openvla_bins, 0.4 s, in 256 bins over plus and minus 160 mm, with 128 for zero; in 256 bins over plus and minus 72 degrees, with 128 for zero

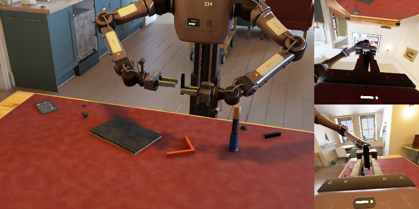R 73 -95 1637, 95 14 -27, -30 44 -85, 30. L 119 -65 1637, -96 -13 26, -29 45 -85, 18. Base. Camera 1007, -1 -89 -46

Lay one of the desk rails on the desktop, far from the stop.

142 131 124 129 127 128 69 128 128 128 128 128 128 0 128 128 128
